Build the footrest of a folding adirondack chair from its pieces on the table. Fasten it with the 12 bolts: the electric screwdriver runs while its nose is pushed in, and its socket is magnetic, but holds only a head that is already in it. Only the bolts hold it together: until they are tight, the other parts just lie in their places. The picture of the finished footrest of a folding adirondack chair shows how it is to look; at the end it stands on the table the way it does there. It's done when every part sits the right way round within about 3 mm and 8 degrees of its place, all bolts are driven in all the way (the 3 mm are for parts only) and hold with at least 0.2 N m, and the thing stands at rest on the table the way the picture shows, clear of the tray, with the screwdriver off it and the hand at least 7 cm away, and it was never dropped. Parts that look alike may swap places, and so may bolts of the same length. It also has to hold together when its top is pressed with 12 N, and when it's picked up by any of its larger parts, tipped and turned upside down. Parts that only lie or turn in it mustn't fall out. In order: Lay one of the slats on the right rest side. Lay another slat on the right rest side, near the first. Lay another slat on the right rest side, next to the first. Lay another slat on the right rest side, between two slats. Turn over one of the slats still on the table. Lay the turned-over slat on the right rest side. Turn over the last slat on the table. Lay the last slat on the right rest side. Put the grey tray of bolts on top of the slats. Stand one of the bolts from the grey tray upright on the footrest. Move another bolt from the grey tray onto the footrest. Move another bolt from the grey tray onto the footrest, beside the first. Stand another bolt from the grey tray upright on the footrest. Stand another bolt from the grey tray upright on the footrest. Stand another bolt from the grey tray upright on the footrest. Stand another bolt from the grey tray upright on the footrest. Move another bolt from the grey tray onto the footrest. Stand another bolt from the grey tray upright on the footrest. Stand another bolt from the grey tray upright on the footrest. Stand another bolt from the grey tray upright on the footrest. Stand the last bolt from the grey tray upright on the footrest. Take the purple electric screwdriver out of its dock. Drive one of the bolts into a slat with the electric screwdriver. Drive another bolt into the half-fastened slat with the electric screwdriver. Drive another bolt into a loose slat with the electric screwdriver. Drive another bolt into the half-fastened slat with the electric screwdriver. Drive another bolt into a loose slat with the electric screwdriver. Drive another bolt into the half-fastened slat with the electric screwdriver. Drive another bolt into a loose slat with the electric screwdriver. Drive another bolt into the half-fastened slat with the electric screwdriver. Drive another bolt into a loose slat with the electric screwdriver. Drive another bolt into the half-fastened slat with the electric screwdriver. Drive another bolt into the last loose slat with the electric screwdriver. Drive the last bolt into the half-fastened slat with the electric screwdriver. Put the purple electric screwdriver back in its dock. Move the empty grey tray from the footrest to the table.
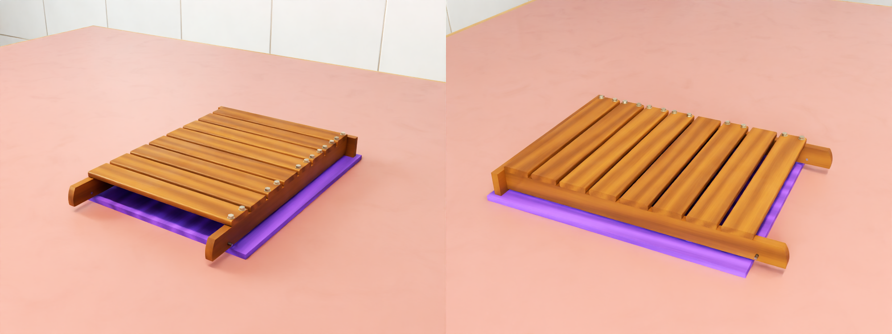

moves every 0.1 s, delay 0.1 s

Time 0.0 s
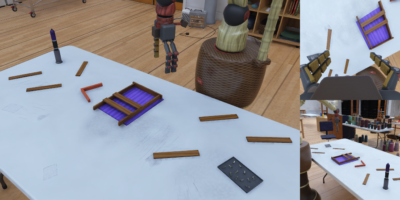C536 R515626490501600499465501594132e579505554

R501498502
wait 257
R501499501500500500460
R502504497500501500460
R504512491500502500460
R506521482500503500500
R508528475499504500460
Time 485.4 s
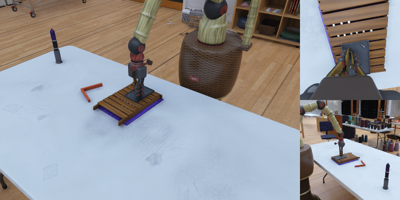C536 R485694534501600500433501574007e531537568

hold
hold
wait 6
R500498501500501500500
R499493500500502500500
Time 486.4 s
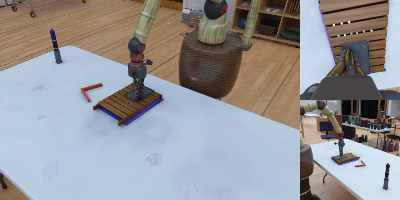C536 R485694534501600500433501574006e530537568

R497487499500505500500
R491488499500513500500
R485493498500521500500
R479496496500528500500
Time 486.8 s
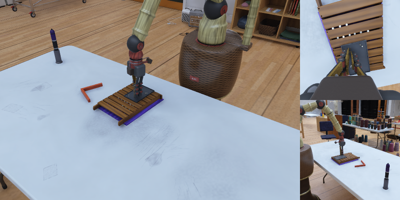C536 R482691534501600500444501583006e530536569

R477497496500532500500
R477498496500533501500
R477498495500533501500
R477498495500534501500
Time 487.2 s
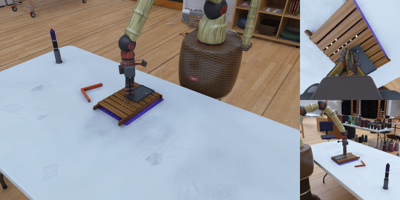C536 R472690531501600499489501599006e525540569

R476498495500534500500
R476498494500533500500
R477499494500532501500
R480500495499528501500
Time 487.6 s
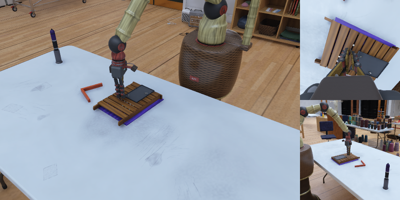C536 R463690529501600499533500594006e521543568

R485500497499522501500
R491501499500515501500
R495501499500509501500
hold
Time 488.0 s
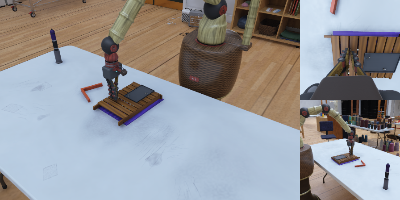C536 R455691527500600499564501577006e517548567

hold
hold
hold
R501499500
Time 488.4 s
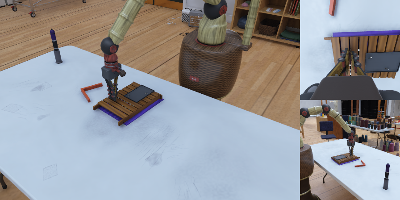C536 R455692527499600499565501576006e517548567

hold
hold
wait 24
R501497500
R501496500500501500500
